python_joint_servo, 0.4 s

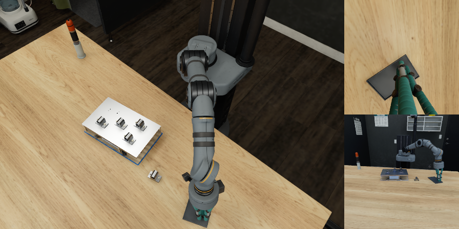R joints -24 -19 59 59 -12 59 -99, 592 450 20, 11 18 -98, 82 54 19, 12. Torso joints 649. Base. Camera 865 542 1080, -42 -38 -83, -67 74 0
arm.servo_j([-0.425, -0.327, 1.025, 1.025, -0.205, 1.034, -1.730])
arm.gripper.move(0.012)
torso.move(0.649)
base.move(0.000, 0.000, 0.000)

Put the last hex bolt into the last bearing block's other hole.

arm.servo_j([-0.427, -0.323, 1.028, 1.017, -0.207, 1.042, -1.736])
arm.gripper.move(0.010)
